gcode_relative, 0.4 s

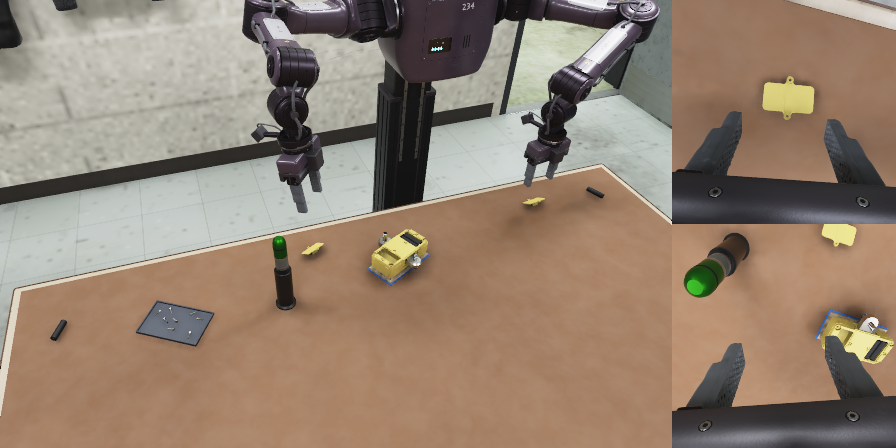R 495 -503 1033, 10 14 -99, -77 64 1, 66. L 395 177 856, -1 1 -100, -14 99 1, 67. Base. Camera 1381 -726 1736, -72 23 -65, 31 95 -1

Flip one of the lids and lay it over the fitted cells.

T1 G91 G1 X-1.4 Y2.3 Z1.9
T2 G91 G1 X-1.2 Y1.9 Z0.1
M100 (base) -0.4 0.4 0.0
